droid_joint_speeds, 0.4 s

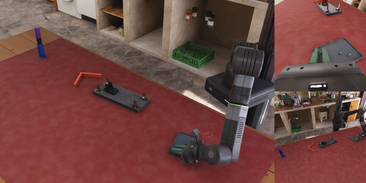R joints -42 74 70 -50 79 -32, 592 192 18, 21 -83 -53, -97 -24 0, 13. Torso joints 438. Base. Camera 1177 883 971, -40 -71 -59, -87 49 0

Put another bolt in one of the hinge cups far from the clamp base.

[0.00, -0.01, 0.01, 0.01, -0.02, 0.00, 1.00, 0.000, 0.000, 0.000, 0.000]
